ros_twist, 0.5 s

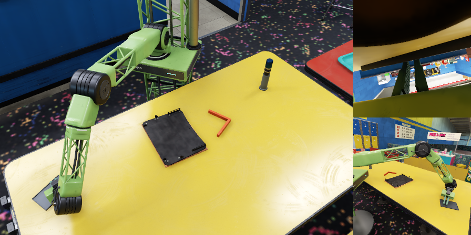R 956 -158 772, -46 -76 -46, 86 -51 0, 12. Base. Camera 1447 642 1971, -63 -24 -73, -33 94 -3

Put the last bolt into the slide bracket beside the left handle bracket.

twist: {linear: {x: 0.000, y: -0.003, z: -0.003}, angular: {x: 0.00, y: 0.00, z: 0.00}}
gripper: {position: 0.012}
cmd_vel: {linear: {x: 0.000, y: 0.000}, angular: {z: 0.000}}
